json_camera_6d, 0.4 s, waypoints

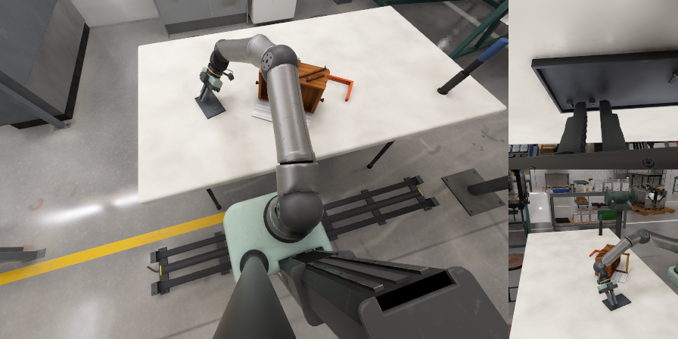R -246 -340 811, -55 65 53, 56 75 -34, 13. Base. Camera 626, 0 -40 -91
{"arm": {"position": [-0.246, -0.340, 0.811], "rotation": [0.616, -0.114, 0.780, 0.564, 0.754, -0.336], "gripper": 0.013}, "base": [0.000, 0.000, 0.000]}

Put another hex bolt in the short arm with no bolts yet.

{"arm": {"position": [-0.245, -0.339, 0.817], "rotation": [0.618, -0.109, 0.778, 0.557, 0.760, -0.336], "gripper": 0.013}, "base": [0.000, 0.000, 0.000]}
